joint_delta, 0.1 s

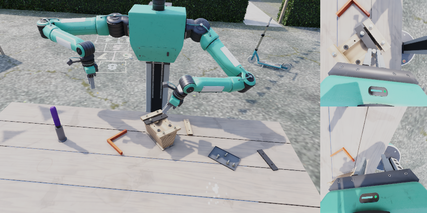R joints 70 82 -77 139 -97 87 117, 361 -344 1013, 0 0 -100, -87 -50 0, 46. L joints 45 44 -62 121 -105 73 147, 443 80 930, -5 -50 -86, -99 14 -2, 14. Torso joints 704. Base. Camera 1412 95 1659, -81 -4 -59, -7 100 4

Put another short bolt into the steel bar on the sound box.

L489490497488498494514487 B500500500
